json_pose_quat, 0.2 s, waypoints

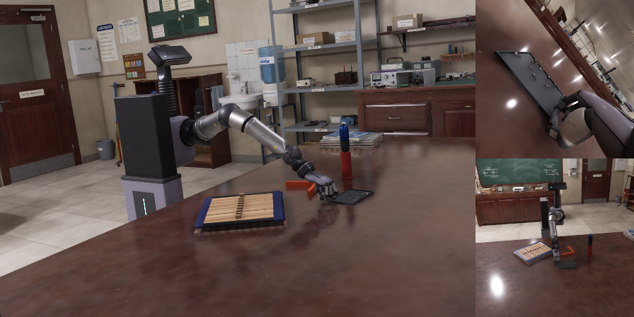R -32 -786 2, 1 -15 -99, -3 -99 15, 0, tips 15 38 88, 17 46 91, 5 38 53, -9 36 47. Base. Camera -1497 -1585 526, 77 61 -20, 60 -79 -11
{"arm": {"position": [-0.032, -0.786, 0.002], "rotation": [0.075, 0.997, -0.015, 0.004], "gripper": 0.000, "thumb": [0.015, 0.038, 0.088], "index": [0.017, 0.046, 0.091], "middle": [0.005, 0.038, 0.053], "ring": [-0.009, 0.036, 0.047]}, "base": [0.000, 0.000, 0.000]}

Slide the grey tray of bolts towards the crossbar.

{"arm": {"position": [-0.051, -0.780, -0.006], "rotation": [0.074, 0.997, -0.022, -0.002], "gripper": 0.001, "thumb": [0.016, 0.045, 0.084], "index": [0.019, 0.033, 0.084], "ring": [-0.009, 0.035, 0.048]}}
